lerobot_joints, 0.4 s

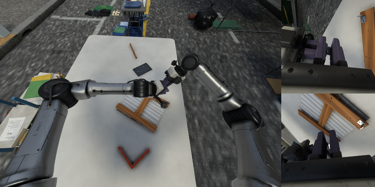R joints 61 37 -53 92 96 -91 44, 540 -149 174, -16 52 -84, 3 -84 -54, 10. L joints 80 18 -95 105 50 -33 -57, 494 -138 179, 30 -78 -55, -16 52 -84, 13. Torso joints 273. Base. Head 0 62. Camera 224 0 643, 47 0 -88, 0 -100 0
{"right_j1.pos": 60.7, "right_j2.pos": 36.8, "right_j3.pos": -53.5, "right_j4.pos": 92.3, "right_j5.pos": 95.7, "right_j6.pos": -90.7, "right_j7.pos": 44.4, "right_grip.pos": 11, "left_j1.pos": 80.3, "left_j2.pos": 18.1, "left_j3.pos": -94.6, "left_j4.pos": 105.0, "left_j5.pos": 50.3, "left_j6.pos": -33.0, "left_j7.pos": -56.8, "left_grip.pos": 14, "t1.pos": 273.3, "forward.pos": 0.0, "left.pos": 0.0, "turn_left.pos": 0.0, "pan.pos": 0.0, "tilt.pos": 62.0}

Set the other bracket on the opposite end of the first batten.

{"right_j1.pos": 61.3, "right_j2.pos": 37.2, "right_j3.pos": -53.1, "right_j4.pos": 92.1, "right_j5.pos": 96.3, "right_j6.pos": -91.4, "right_j7.pos": 44.2, "right_grip.pos": 18, "left_j1.pos": 80.3, "left_j2.pos": 18.0, "left_j3.pos": -94.6, "left_j4.pos": 105.0, "left_j5.pos": 50.3, "left_j6.pos": -33.0, "left_j7.pos": -56.8, "left_grip.pos": 0, "t1.pos": 273.3, "forward.pos": 0.0, "left.pos": 0.0, "turn_left.pos": 0.0, "pan.pos": -0.2, "tilt.pos": 62.0}
